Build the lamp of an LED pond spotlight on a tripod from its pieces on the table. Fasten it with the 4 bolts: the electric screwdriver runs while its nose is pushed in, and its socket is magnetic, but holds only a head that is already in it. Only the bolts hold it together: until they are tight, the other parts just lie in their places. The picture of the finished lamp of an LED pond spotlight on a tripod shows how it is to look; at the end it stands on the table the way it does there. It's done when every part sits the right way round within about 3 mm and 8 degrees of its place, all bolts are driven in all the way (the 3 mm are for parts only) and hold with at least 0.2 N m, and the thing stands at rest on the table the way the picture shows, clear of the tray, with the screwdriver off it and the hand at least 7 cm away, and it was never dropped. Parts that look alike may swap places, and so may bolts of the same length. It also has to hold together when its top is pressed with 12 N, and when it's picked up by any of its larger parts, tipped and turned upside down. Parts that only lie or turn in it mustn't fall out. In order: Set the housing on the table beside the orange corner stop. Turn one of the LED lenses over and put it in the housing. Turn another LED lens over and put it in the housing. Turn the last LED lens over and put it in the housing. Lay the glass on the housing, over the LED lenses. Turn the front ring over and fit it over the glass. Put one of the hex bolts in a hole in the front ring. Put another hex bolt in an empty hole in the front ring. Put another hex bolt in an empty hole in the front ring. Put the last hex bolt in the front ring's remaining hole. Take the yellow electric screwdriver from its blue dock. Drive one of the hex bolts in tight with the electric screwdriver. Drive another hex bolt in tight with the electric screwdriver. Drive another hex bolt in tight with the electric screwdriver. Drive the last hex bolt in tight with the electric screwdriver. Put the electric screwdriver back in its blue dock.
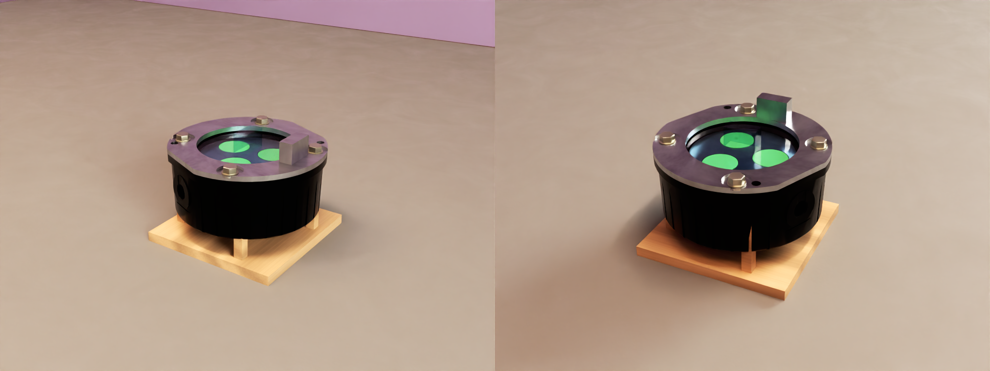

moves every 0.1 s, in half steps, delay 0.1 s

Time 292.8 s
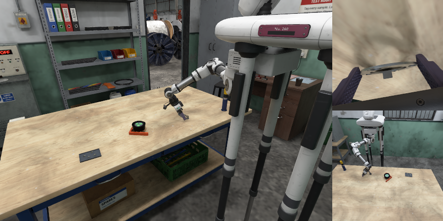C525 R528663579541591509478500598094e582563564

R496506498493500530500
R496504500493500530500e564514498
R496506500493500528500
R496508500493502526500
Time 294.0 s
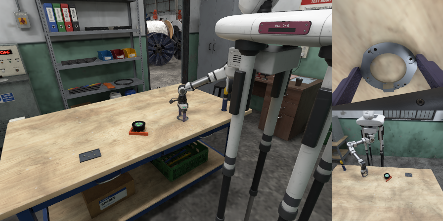C525 R526666578500600500479500598094e606569561

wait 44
R500500500500500500514
R500500500500500500510
hold
hold
hold
hold
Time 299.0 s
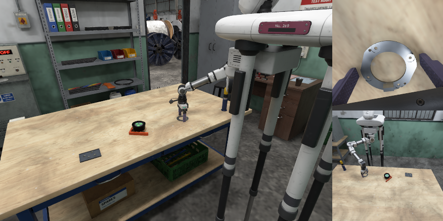C525 R526666578500600500479500598104e606568561

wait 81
R500496500
R500488500500500500503
R500472500
R502454502500500500478
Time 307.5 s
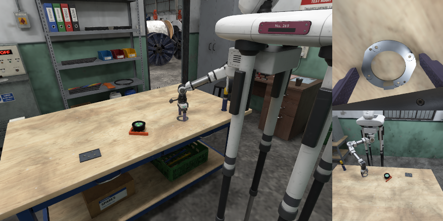C525 R526663578500600500479500598104e606567561

R508444502500502500500
R514448500500504500460
R516460500500504500460
R520476501500506500460
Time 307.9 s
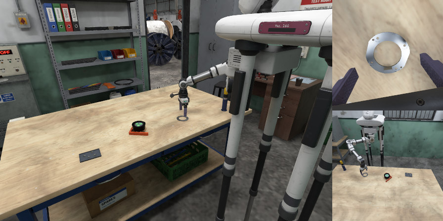C525 R528653579500600500480500598105e609561561

R520488501500506500460
R522494501498506500460
R526510501498508500472
R526526501500508500500
